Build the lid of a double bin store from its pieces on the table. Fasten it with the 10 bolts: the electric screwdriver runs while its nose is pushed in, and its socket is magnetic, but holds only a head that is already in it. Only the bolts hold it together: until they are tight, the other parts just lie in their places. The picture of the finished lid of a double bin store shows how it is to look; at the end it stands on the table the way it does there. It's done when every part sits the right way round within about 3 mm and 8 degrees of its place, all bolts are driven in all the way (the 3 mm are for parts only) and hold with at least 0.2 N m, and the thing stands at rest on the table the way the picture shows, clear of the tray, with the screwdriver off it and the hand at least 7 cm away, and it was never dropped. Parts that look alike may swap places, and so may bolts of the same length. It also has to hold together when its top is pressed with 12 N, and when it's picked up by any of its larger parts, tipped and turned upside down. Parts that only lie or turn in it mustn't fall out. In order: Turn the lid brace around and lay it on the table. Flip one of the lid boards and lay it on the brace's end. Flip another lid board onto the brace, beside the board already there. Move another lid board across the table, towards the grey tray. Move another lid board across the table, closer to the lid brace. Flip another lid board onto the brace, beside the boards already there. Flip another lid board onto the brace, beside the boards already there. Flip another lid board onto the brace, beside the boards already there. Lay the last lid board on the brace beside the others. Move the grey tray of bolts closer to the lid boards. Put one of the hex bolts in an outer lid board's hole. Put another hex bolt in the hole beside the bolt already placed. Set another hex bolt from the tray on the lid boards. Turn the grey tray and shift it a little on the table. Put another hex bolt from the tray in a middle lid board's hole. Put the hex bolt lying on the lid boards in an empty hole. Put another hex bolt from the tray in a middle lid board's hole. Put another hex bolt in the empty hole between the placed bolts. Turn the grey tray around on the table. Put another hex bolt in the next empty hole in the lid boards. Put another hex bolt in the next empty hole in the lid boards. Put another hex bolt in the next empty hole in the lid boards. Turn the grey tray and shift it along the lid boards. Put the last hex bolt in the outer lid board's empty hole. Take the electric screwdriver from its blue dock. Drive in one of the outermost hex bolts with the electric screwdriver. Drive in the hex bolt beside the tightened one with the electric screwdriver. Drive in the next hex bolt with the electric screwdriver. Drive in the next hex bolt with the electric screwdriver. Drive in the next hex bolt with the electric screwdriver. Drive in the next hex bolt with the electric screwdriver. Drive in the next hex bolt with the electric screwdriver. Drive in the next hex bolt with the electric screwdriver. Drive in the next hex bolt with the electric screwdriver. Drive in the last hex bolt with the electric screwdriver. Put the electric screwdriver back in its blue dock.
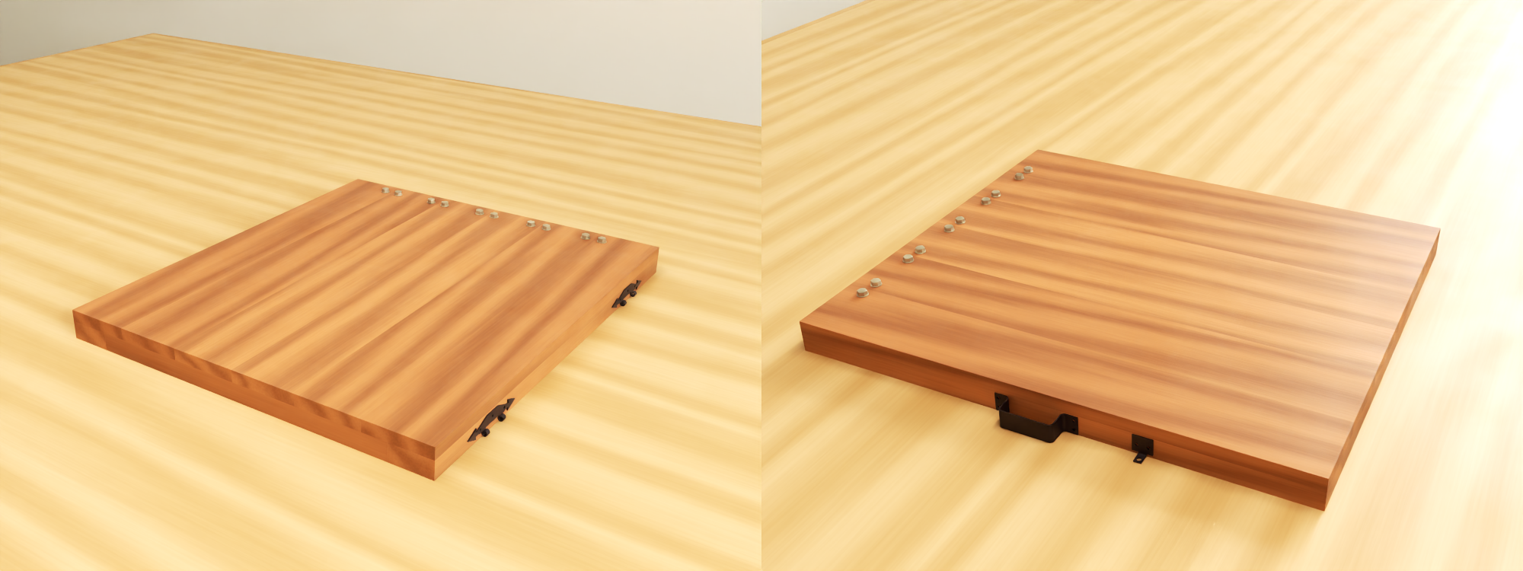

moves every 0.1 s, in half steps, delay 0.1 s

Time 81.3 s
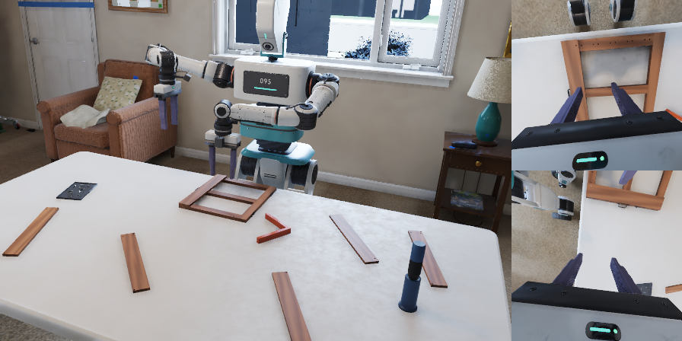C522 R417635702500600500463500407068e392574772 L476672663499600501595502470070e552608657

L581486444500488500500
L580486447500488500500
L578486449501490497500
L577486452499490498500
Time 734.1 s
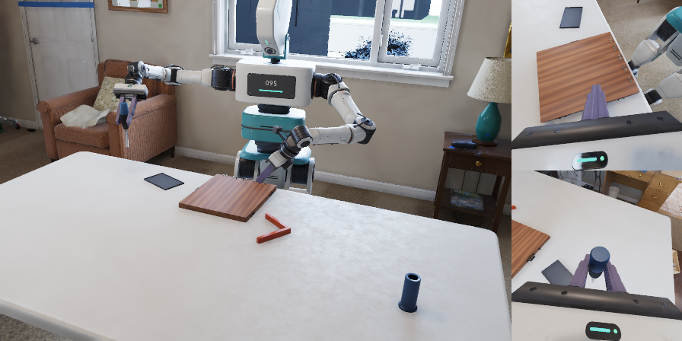C522 R376630691497567426400500503032e404603809 L507671650447577536554498584000e606623669

R607494483499440498500 L442530498506508515500
R606494486499444498500e480502469 L463518499504504509500
R612496490499446498500 L485508499
R614498491498450501500 L496502500499500503500
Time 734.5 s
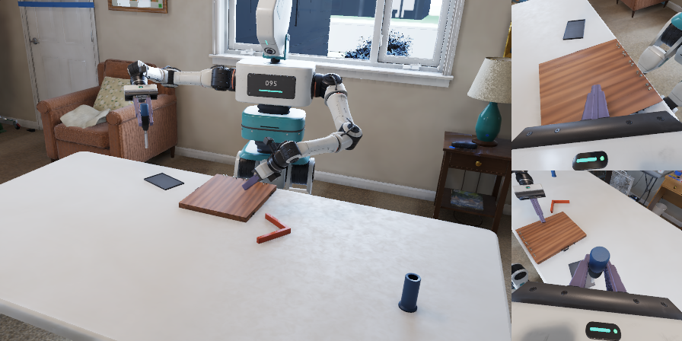C522 R400629688529567432408500460032e400605804 L496677649442570542558499581000e593629668

R612506492500462500500
R610512491500472500500e486496475
R607512490499476498500
R603512491499478498500
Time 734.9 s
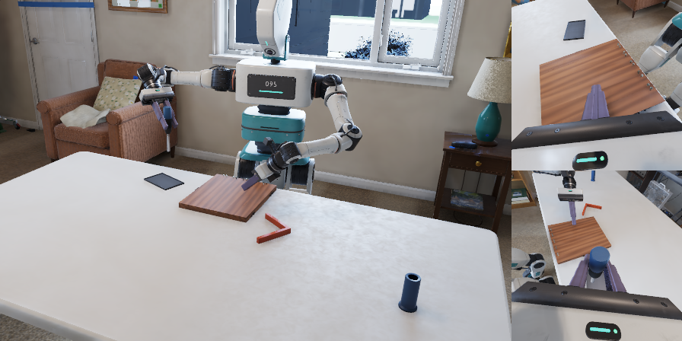C522 R425631686546567443423499437032e397603798 L496677649441569542558500581000e593630668

R595512492500482500500
R589514492500482500500
R595514492500482500500
R603512491499482498500
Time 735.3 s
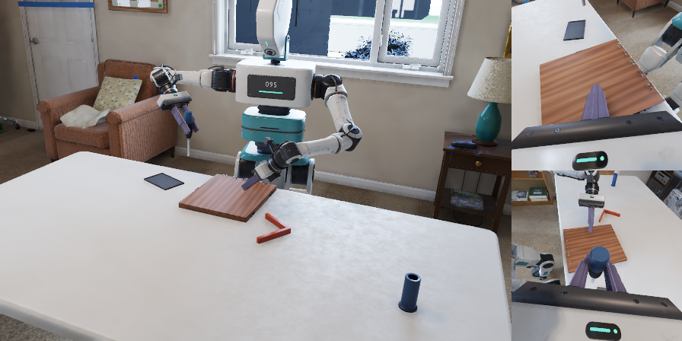C522 R449635684556567451434500425032e392600788 L496677649441569542558500581000e593630668

R605512488499480498500
R604512487500480500500
R602512487500480500500e486476405
R603512489500480500500
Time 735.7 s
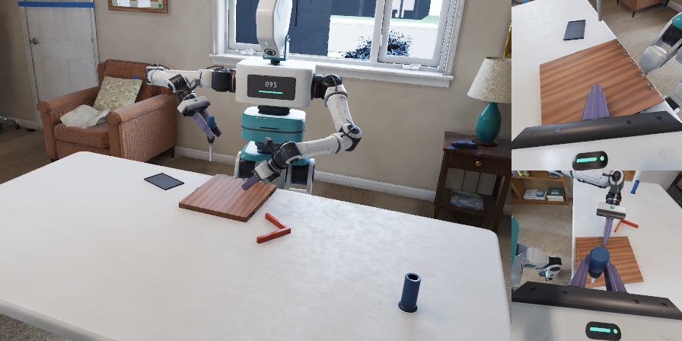C522 R470638681562567459445500416032e389597775 L496677649441569542558500581000e593630668

R596514489498482501500e501476399
R593518491497484499500
R594516488499482498500e519480390
R597518485500480500500 Le504508499
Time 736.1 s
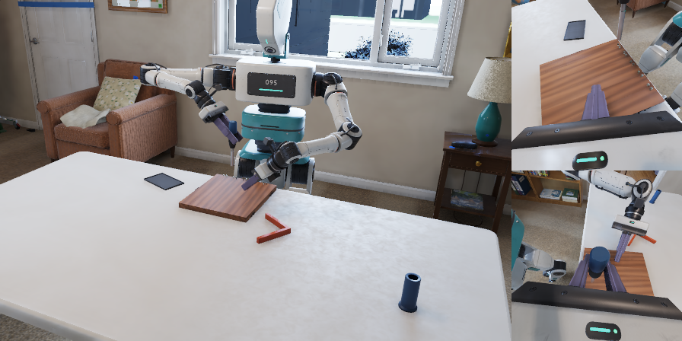C522 R492642679567567468458500409032e389592753 L496677649441569542558500581000e593629669

R599516484498482501500e541486382
R598514487500482500500 Le502504499
R593514486500482500500e556490398
R582522486499484498500
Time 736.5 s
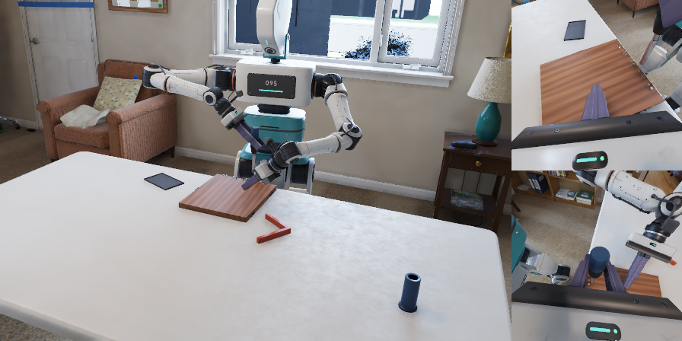C522 R514646677571568480472500404032e397590726 L496677649441569542558500581000e593629669

R556524490497490499500
R528528496
R509524496498500501500
R499516496
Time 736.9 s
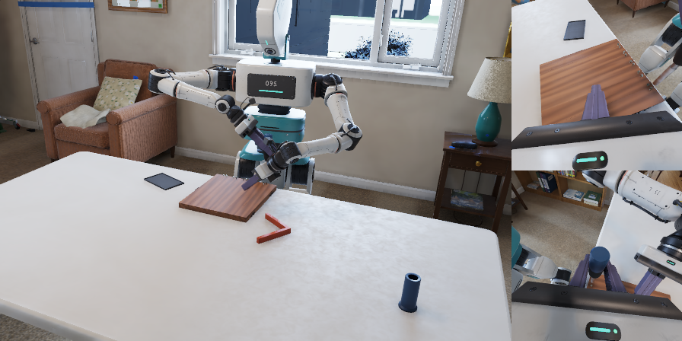C522 R525652675572567484479499402032e407592712 L496677649441569542558500581000e593629669

R497508497500500500500
hold
hold
hold
hold
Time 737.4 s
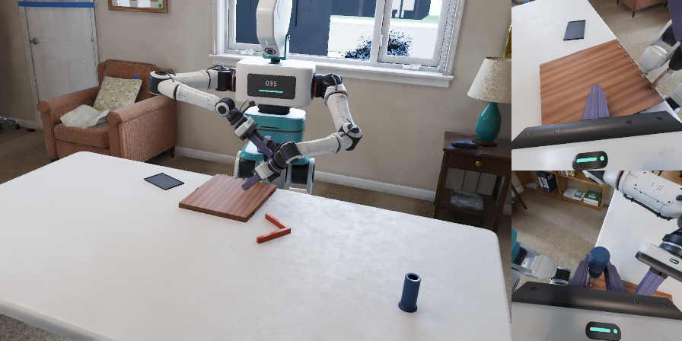C522 R524653675572567484479500402032e407593713 L496677649441569542558500581000e593629669

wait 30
R500500500 L502508499
R500502500 L502516499
R500504500 L501522502
R500504500 L501524504
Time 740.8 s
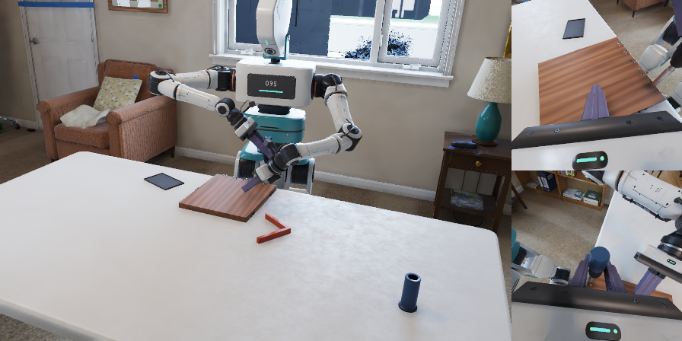C522 R524654675572567484479500402032e407593712 L496680649441569542558500581000e593630669

R501502502 L501520504
L500514500
L500510500
R500500500 L500508500
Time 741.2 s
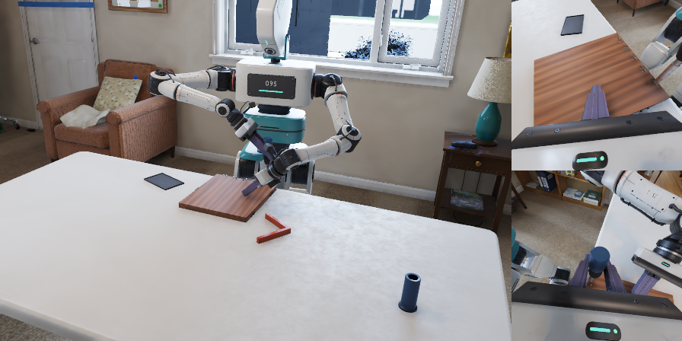C522 R524654675572567484479499402032e407593712 L496683649441569542558500581000e593632670

hold
R501504497
R501510497
R500514500
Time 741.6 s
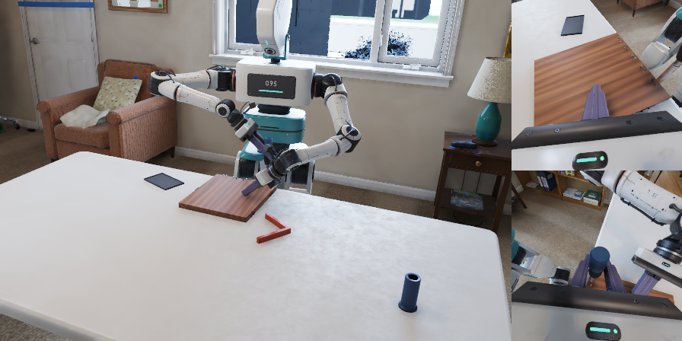C522 R525656675572567484479499402032e407594712 L496683649441569542558501581000e593632670

R499512503
R496516501e502502499
R498516501
R497516499
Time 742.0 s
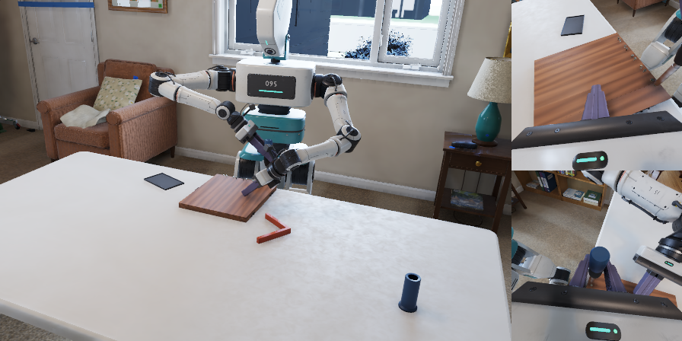C522 R525657675573567484479499402032e407594712 L496683650441569542558501581000e593632670

hold
hold
R498512501
hold
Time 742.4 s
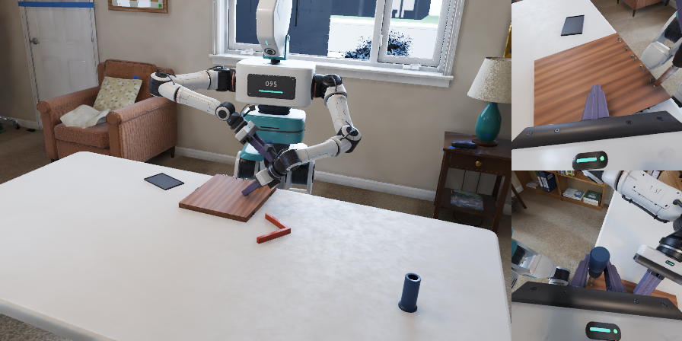C522 R525658675573567484479499402032e407594712 L496683649441569542558501581000e593632670

R496512501
hold
hold
hold
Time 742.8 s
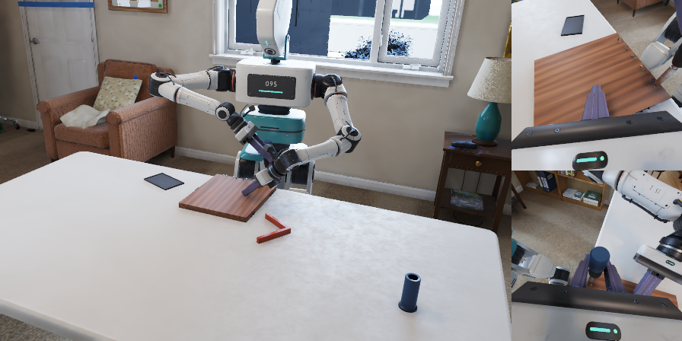C522 R525658675573566483479499402032e407595712 L496683649441569542558501581000e593632670

hold
hold
R496512501
hold
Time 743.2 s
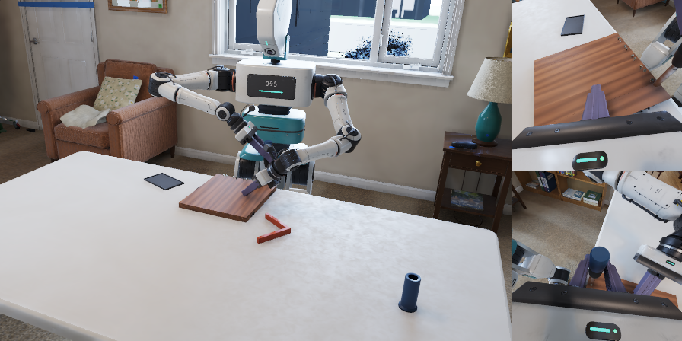C522 R525658675573566483479499402032e407595712 L496683649441569542558501581000e593632670

R496512500
hold
R497512499
R498512501
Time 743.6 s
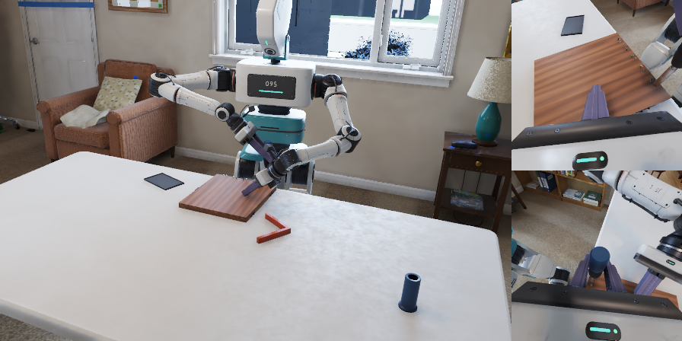C522 R525658675573566483479499402032e407595712 L496683649441569542558501581000e593632670

R498514501
hold
hold
R497514499
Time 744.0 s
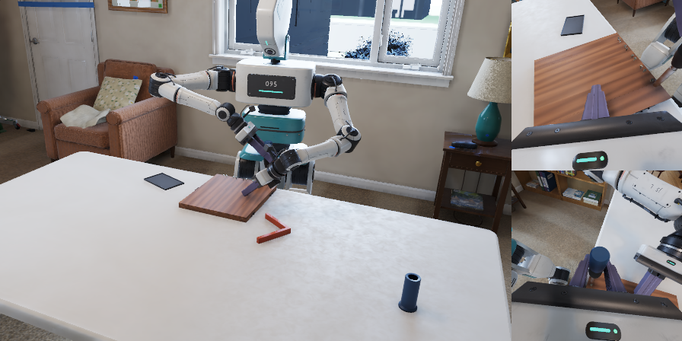C522 R525658675573566483479499402032e407595712 L496683649441569542558501581000e593632670

hold
hold
R496514501
hold
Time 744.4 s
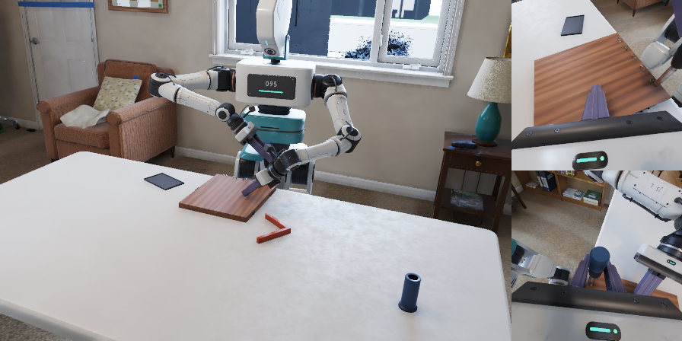C522 R525658675573567484479499402032e407595712 L496683649441569542558501581000e593632670

R498514501
hold
R498514501
hold
